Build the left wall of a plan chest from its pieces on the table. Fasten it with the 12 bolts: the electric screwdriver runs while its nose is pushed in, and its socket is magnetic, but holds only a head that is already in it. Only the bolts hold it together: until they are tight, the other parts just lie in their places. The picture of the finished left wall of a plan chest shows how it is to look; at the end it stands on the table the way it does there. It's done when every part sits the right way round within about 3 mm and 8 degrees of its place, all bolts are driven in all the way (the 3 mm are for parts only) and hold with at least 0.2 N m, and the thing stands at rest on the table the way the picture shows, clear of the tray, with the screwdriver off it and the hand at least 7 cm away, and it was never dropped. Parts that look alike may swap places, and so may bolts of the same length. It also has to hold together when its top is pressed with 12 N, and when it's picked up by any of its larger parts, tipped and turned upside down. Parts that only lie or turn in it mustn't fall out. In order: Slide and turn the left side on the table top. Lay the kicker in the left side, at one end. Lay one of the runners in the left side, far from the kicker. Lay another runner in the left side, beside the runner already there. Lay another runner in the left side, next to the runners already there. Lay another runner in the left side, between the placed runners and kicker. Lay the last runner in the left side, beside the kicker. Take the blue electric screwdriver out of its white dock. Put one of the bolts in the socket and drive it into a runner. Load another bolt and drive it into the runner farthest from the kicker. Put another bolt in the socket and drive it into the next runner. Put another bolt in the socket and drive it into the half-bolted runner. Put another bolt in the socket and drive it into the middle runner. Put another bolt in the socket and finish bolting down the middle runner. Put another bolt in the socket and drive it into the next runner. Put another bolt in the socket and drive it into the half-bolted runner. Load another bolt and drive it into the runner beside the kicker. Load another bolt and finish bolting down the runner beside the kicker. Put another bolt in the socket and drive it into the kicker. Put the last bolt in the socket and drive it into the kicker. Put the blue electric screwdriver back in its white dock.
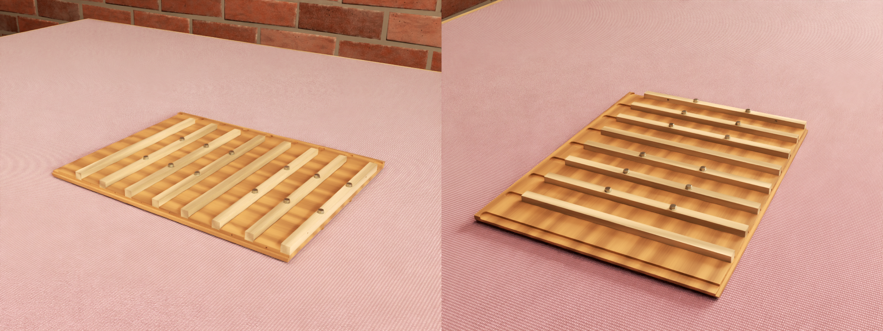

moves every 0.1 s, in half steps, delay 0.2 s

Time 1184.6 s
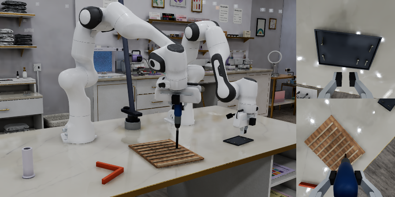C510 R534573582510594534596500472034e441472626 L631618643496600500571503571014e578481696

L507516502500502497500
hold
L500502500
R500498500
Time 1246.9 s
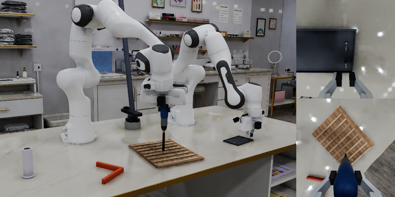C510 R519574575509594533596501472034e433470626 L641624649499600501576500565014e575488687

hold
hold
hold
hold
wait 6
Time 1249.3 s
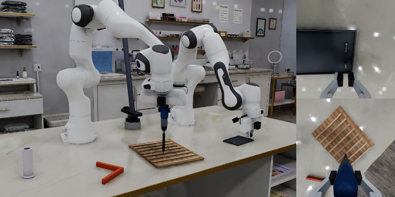C510 R519574574509594533596501472034e433470626 L640625649505600506575492566009e572489685

L500508500503500495500
L500506500500500497503
L500506500500500500503
L500504500500500500503
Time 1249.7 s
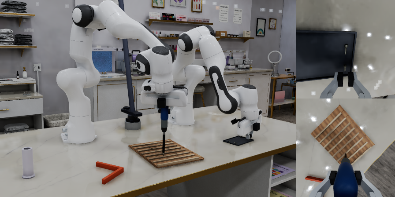C510 R519575574509594533596501472034e434470625 L640626650512599511573484566009e567492681

L500504500500500500497
hold
L500504500500500500497
hold
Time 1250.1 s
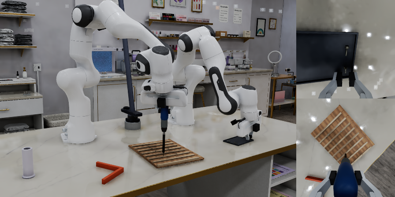C510 R519575574509594533596501472034e433470625 L640627650512599511573484567009e567492681

L499504501
L500502500
hold
L500500500500500500503
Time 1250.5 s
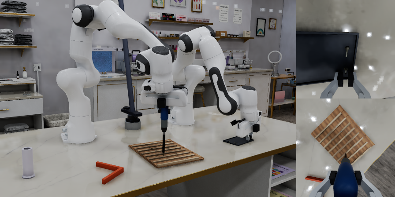C510 R519575574509594533596501472034e434470625 L640628650512599511573484567009e567493681

L499500499500500500503
L497500497500500500497
L496500496
L497500497497500503500
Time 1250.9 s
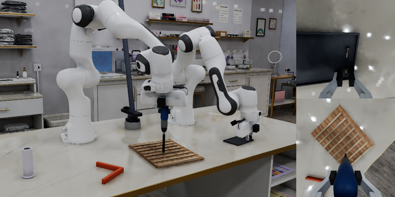C510 R519575574509594533596501472034e434470625 L640628649512599511573484567008e567493680

L499500499495500507500
L500502500491500511500
L500502500488500513500
L501502501488500513500
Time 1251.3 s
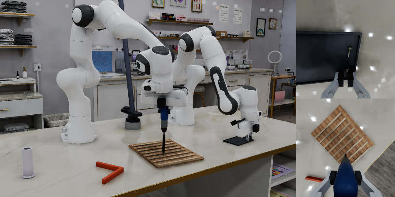C510 R519575574509594533596500472034e434470625 L640628649509599509573487567007e568492681

L500500500489500512500
L500500500493500507500
hold
L500502500
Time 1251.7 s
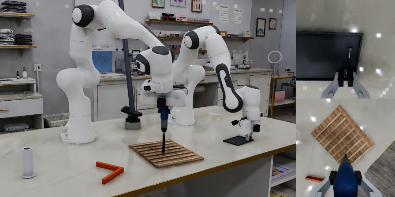C510 R519575574509594533596500472034e433470626 L640628649500600501574499567007e576490684

hold
hold
hold
hold
hold
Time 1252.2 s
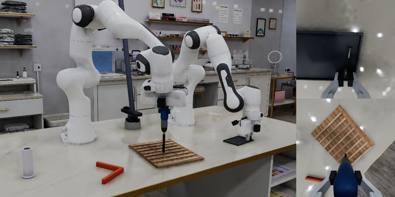C510 R519575574509594533596501472034e434470625 L640629649500600500574500567007e577490685

hold
hold
hold
hold
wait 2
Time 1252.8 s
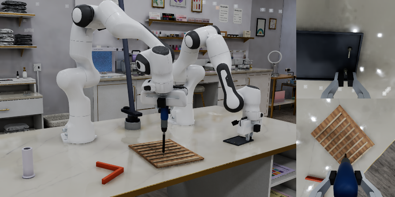C510 R519575574509594533596501472034e434470625 L640629649500600500574500567007e577490685

hold
hold
hold
L500502500
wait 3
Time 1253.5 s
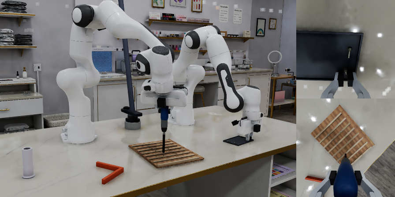C510 R519575574509594533596501472034e434470625 L640629649500600500574500567007e577490685

hold
hold
hold
hold
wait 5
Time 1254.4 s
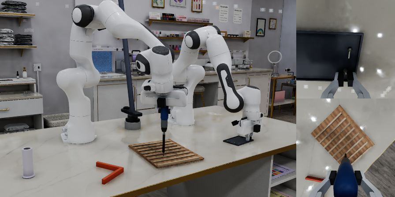C510 R519575574509594533596501472034e434470625 L640629649500600500574500567007e577490685

hold
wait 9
R499498501
hold
hold
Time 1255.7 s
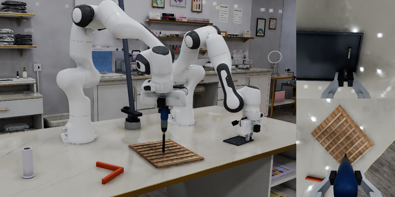C510 R519575574509594533596501472034e434470625 L640629649500600500574500567007e577490685

hold
hold
hold
hold
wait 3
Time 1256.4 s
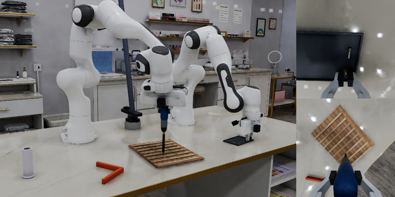C510 R519575574509594533596501472034e433470626 L640629649500600500574500567007e577490685

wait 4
R501500501
hold
R500502500
hold
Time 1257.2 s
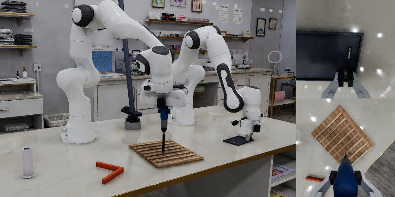C510 R519575574509594533596501472034e433470626 L640629649500600500574500567007e577490685

hold
hold
R500500500
hold
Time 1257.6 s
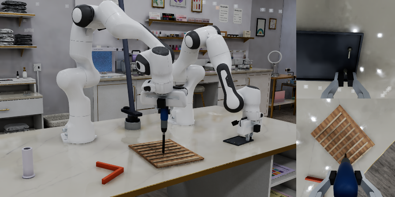C510 R519576574509594533596501472034e434470625 L640629649500600500574500567007e577490685

hold
R500500500
hold
hold
hold
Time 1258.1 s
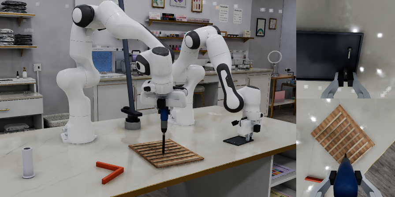C510 R519576574509594533596501472034e434470625 L640629649500600500574500567007e577490685

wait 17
L500500500500500500497
R500500500
R500504500
R501510499
R501512499
R501510499 L500500500500500500497
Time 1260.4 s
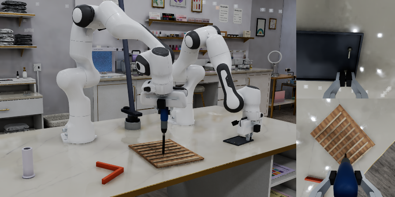C510 R519577574509594533596501472034e434470625 L640629649500600500574500567002e577490685

R500510500
R499512501
R499510501 L500500500500500500505
hold
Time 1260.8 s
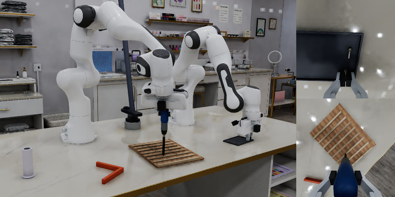C510 R519579574509594534596501472034e435471624 L640629649500600500574500567002e577490685

hold
hold
hold
R500510500
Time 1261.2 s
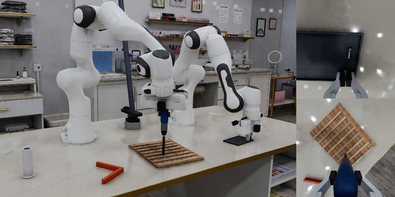C510 R519579574509594534596501472034e435471624 L640629649500600500574500567002e577490685

hold
hold
hold
R499508501
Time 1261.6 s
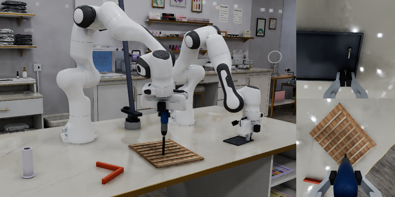C510 R519579574509594534596501472034e436471624 L640629649500600500574500567002e577490685

hold
hold
hold
R499504501
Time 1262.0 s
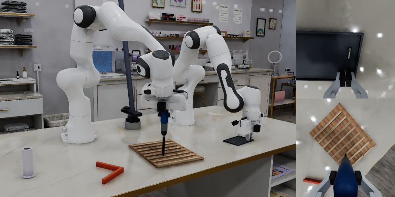C510 R519579574509594534596501472034e435471624 L640629649500600500574500567002e577490685

hold
R500504503
hold
hold
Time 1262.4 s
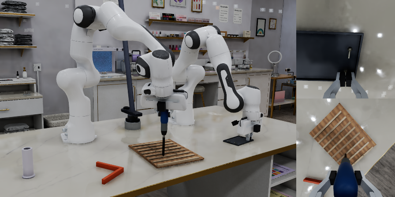C510 R519579574509594534596501472034e435471624 L640629649500600500574500567002e577490685

hold
hold
hold
hold
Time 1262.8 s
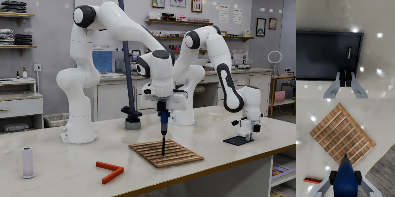C510 R519579574509594534596501472034e435471624 L640629649500600500574500567002e577490685

hold
hold
hold
hold
